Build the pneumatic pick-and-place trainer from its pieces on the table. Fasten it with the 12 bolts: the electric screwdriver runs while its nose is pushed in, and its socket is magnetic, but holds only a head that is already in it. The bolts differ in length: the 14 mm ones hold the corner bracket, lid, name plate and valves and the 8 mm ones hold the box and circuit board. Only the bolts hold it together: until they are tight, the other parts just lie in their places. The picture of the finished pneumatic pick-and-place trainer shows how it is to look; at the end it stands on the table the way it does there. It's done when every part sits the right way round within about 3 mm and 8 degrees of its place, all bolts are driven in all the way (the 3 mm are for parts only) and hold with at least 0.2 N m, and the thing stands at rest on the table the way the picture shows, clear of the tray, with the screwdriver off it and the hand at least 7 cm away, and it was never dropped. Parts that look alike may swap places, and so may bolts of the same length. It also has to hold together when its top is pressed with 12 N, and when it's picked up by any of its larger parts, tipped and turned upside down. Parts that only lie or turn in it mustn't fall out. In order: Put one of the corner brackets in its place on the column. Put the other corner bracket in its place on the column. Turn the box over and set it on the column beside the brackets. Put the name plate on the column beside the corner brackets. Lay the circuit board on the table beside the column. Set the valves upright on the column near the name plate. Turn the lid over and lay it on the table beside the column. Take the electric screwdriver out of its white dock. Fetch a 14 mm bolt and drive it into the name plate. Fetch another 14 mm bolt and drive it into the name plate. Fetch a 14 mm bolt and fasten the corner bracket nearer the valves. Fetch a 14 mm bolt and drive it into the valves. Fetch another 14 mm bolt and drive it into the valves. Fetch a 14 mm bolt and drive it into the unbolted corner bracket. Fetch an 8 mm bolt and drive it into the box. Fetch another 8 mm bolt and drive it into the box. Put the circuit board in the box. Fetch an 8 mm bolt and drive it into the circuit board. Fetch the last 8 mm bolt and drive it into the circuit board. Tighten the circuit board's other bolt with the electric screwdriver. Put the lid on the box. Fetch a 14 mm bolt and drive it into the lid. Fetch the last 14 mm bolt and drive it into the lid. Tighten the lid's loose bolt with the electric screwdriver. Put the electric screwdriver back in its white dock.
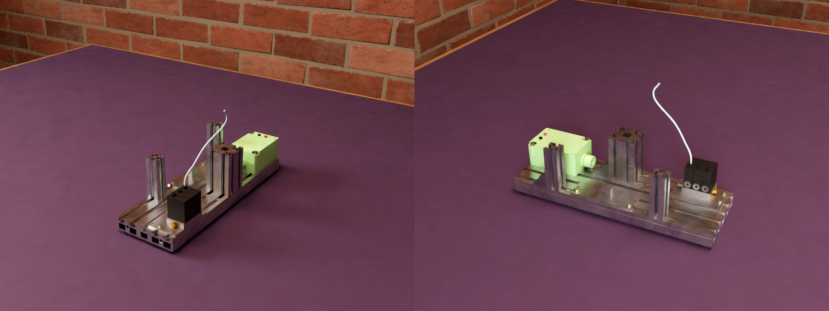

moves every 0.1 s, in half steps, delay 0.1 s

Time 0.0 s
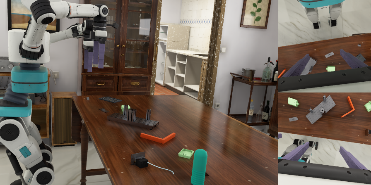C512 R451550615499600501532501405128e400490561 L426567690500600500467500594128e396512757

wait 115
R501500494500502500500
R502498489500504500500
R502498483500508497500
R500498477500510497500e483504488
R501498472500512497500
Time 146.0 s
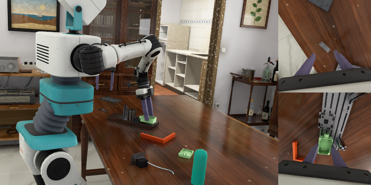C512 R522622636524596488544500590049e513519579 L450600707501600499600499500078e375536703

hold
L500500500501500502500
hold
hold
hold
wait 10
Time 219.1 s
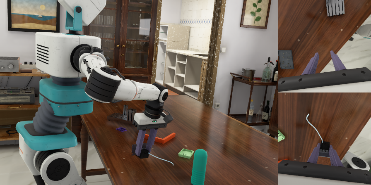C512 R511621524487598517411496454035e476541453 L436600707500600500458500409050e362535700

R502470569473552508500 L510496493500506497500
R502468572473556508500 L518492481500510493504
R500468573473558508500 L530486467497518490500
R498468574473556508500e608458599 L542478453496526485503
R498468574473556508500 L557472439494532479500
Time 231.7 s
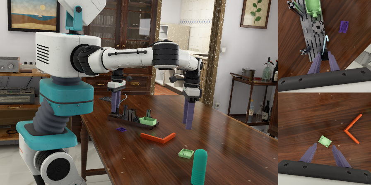C512 R559600552501600500499500600064e522520487 L473619655500600500458500409027e414543700

hold
hold
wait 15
L500502500
L500506500501498502500
L500508500502498503500
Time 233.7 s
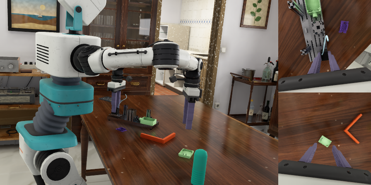C512 R559600552501600500499500600064e522520487 L473619655499600501458500409027e414543700

L500508500
L498510501
L498510501
L500506500
hold
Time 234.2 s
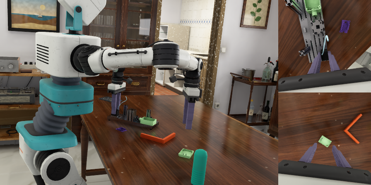C512 R559600552501600500499500600064e522520487 L473622655499600501459500409027e415544699

hold
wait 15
L498502501500500500514
L498502501500500500510
hold
hold
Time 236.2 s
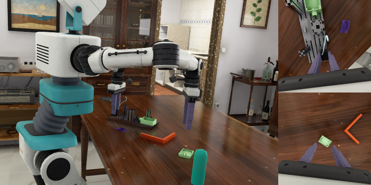C512 R559600552501600500499500600064e522520487 L473622655499600501459500409031e414544699

hold
L502498499
L502494499
L502484499
L500472500
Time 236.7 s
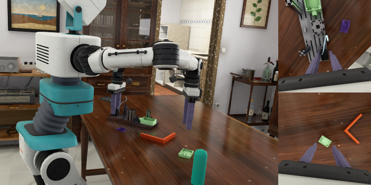C512 R559600552501600500499500600064e522520487 L473621655498600501459500409037e415544699

L500456500e502472503
L502452499
L502460499
L500474500
L498490501
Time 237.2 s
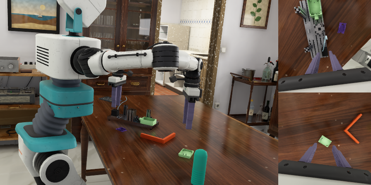C512 R559600552501600500499500600064e522522487 L473610655499600501459501409037e415538700

L500498500
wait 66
R500500500500500500505
R500502500502496499500 L496498505
R503506500502490496506 L491496514500500500505
R504516499504478492500 L479494529
